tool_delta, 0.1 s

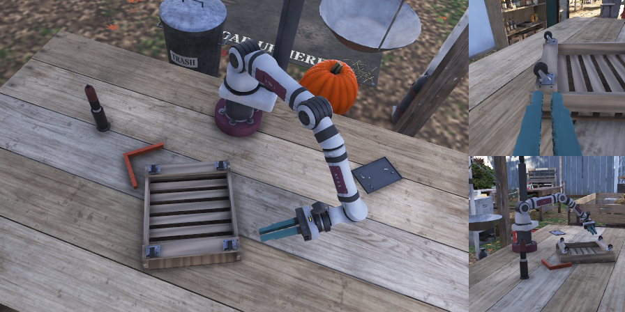R 142 890 348, -95 27 -19, -16 13 98, 9. Camera 986, 6 83 56, 100 -7 0

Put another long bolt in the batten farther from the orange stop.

R486518455504481518501
